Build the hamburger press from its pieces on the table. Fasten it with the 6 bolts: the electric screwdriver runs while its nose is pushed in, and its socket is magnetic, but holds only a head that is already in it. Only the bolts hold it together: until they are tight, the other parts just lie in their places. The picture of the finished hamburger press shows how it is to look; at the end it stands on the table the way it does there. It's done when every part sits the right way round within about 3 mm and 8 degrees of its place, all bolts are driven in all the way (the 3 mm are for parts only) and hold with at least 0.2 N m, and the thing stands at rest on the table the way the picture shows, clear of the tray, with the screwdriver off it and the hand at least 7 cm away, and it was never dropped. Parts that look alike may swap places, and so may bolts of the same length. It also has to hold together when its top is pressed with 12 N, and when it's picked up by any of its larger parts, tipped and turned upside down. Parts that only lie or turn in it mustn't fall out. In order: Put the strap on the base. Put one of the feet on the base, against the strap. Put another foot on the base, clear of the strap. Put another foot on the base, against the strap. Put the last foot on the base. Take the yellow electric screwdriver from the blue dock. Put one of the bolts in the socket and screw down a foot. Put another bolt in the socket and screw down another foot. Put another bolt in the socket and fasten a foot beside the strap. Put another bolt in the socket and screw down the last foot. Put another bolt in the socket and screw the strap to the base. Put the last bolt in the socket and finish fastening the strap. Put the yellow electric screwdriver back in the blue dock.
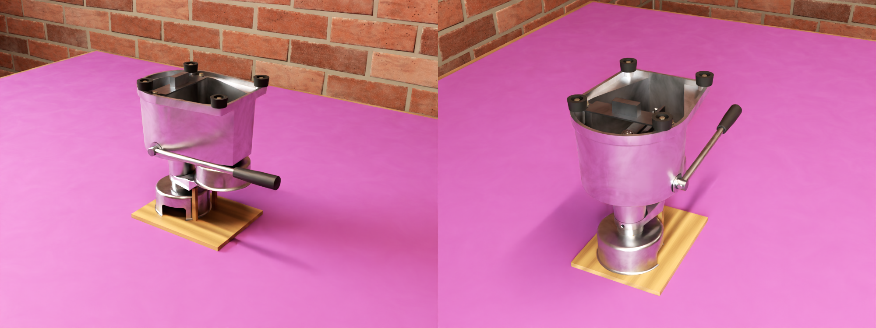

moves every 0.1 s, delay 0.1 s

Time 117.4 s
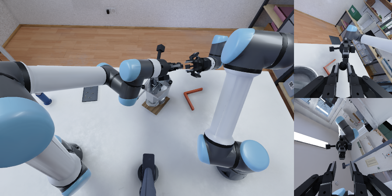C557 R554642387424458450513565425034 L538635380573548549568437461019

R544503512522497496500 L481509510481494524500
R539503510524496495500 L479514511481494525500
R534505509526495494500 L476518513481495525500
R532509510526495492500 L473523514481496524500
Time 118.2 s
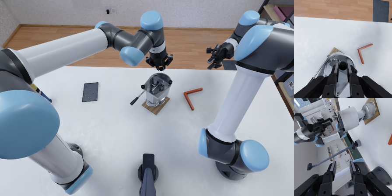C557 R588650397429518432536592487034 L517649391512599511599488495019

R545526514523496487500 L491509505492500510500
R544528515521497486500 L497504502496500505500
R544529516519498486500 L500501501
R544529515518499486500 L500501500
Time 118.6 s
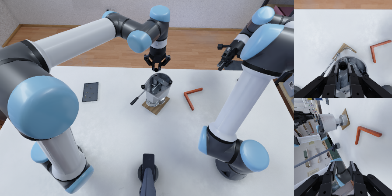C557 R608661403439551440552583517034 L514652393499600500600501496019

R543530514517499486500
R543530513515499486500 L500500500
R543532513515500485500
R543532513518500482500
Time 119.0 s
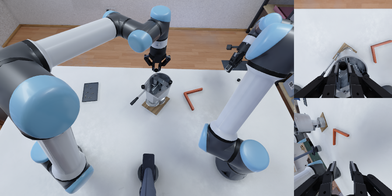C557 R624673409449571452565569533034 L514652393499600500600501496019

R542531513520501480500
R543531513520502478500
R543530513519503478500
R542529513518503478500
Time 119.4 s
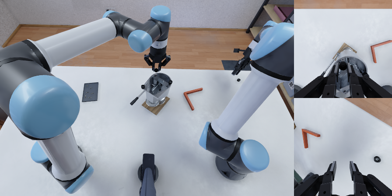C557 R646688415474594477582534546034 L514652393499600500600501496019

R536525512516503480500
R526518509513502485500
R515512506509501490500
R506506503504501494500
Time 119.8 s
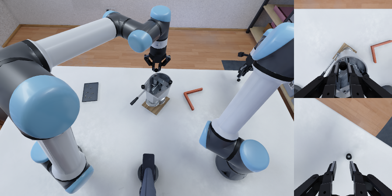C557 R659697419495600495588507547034 L514652393499600500600501496019

hold
R499500500501500499500
hold
hold
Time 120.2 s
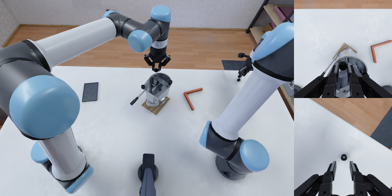C557 R660698420500600499589500546034 L514652393499600500600501496019

R500500500
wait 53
R501504500 L500504500
R501509500 L500509500
R502514500 L500512500
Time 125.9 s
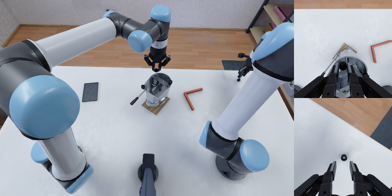C557 R661699420500600499589500546034 L514653393499600500600501496019

R503516501 L500511500
R502516500 L500509500
R501512500 L500506500
R500507501 L500504500
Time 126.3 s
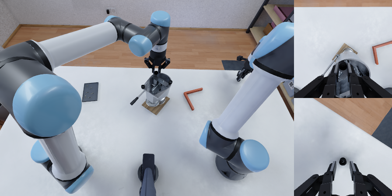C557 R661705420500600499589501546034 L514658393499600500600501496019

R500507501 L499503500
R500505500 L499502500
R500502500
hold
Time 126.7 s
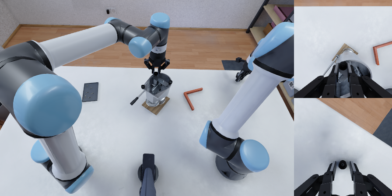C557 R661709420500600499589500546034 L514659393499600500600501496019

R500500500500500500477
R500500500
hold
hold
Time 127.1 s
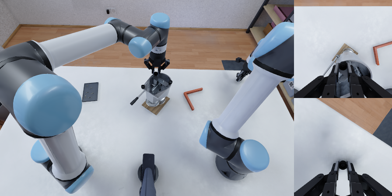C557 R662709421500600499589500546019 L514659393499600500600501496019

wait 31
R500496500 L500500500500500500514
R499488500 L500500500500500500509
R494480498500499500500
R484475493500497500500
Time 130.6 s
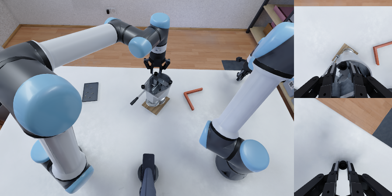C557 R661705420500600499589500547019 L514659393499600500600501496029

R474475488500494500500 L500496500
R465477484499492500500 L499489500
R458480482499491500500 L493484499499499500528
R455480482500491500500 L480485498496497501500
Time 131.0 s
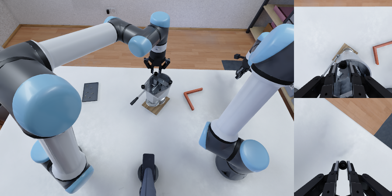C557 R651696416500600499585500553019 L513657393499600500600501496029

R454481481499491501500 L467491497493494501500
R455480481499491501500 L456497496490491502500
R457480481499491501500 L451499495488491503500
R457479480500490501500 L449500495487491503500
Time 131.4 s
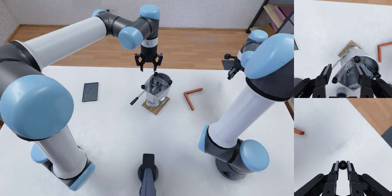C557 R629686407501600499576500566019 L498653391498599489600503506057

R456480479500490501500 L449500495487490502500
R456479481499491500500 L449500494487490501500
R455479481499492500500 L448500494487489500500
R456479480499492501500 L449501495487489500500
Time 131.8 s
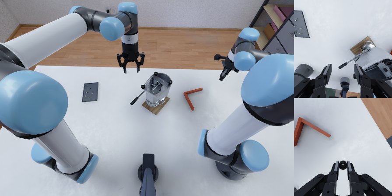C557 R610677398501600499565500576019 L476653389499596471598507520057

R455480479500492501500 L449501496487490499500
R455482479499492501500 L450500496487490498500
R455483479499491500500 L450498496487489498500
R455483481499491501500 L449498496487489497500
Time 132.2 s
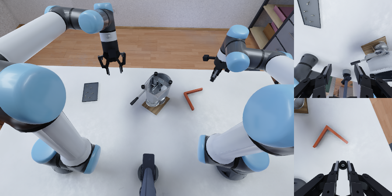C557 R591669389501600499556500583019 L454653387508588454594509534057

R455483481500491501500 L449499496488489495500
R455484479500491501500 L449500495489489494500
R454484478500491501500 L449500495489489495500
R454486479499491501500 L451500495490490496500
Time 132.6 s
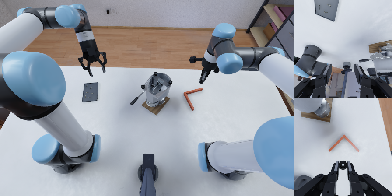C557 R571662380501600500544499590019 L432652385524579443587508548057

R452488479499491500500 L450501495491491496500
R452490480499491500500 L451501495493492495500
R453491480500490501500 L451501496493493495500
R453492479500490501500 L450501497493492495500
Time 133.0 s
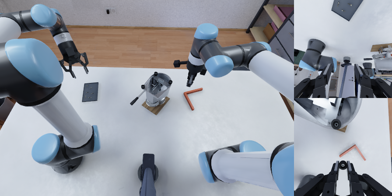C557 R553657372502600500533500595019 L413652383536570439581508558057

R453492478499490501500 L449501497494491494500
R453494479499490501500 L449500497494491493500
R454496480500490501500 L450500497493491493500
R455498481500490501500 L449503497493490493500
